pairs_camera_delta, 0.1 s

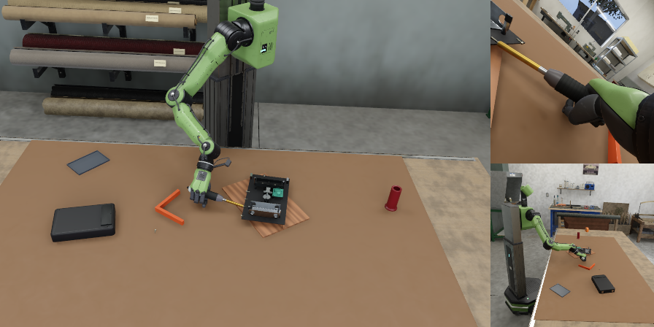R -178 163 1760, -20 89 41, -16 39 -91, 0, tips 35 64 103, 20 37 68, 6 37 67, -10 34 61. Base. Camera 1953, 4 -80 -60

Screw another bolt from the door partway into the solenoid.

position x=+1 y=-1 z=+0 rotation rx=+0.0 ry=+0.1 rz=-0.1 thumb thumb_x=-1 thumb_y=+1 thumb_z=+0 index index_x=+1 index_y=+7 index_z=-11 middle middle_x=+0 middle_y=+9 middle_z=-10 ring ring_x=-1 ring_y=+10 ring_z=-7 | base forward=+0 left=+0 turn_left=+0.0
